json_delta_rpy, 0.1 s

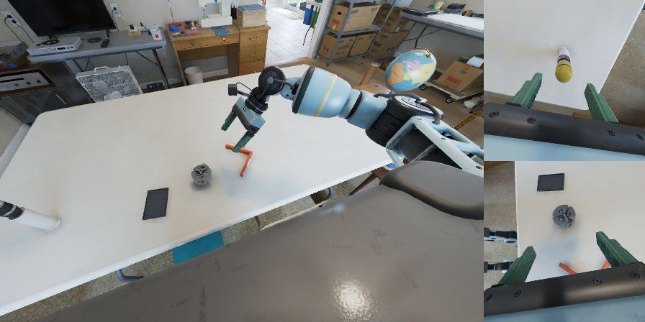R 544 -122 194, -3 64 -77, 100 5 0, 99. L 540 531 260, 0 -1 -100, -100 -4 0, 70. Base. Head -20 53. Camera 168 -25 577, 56 -21 -80, -34 -94 0

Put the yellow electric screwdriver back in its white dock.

{}
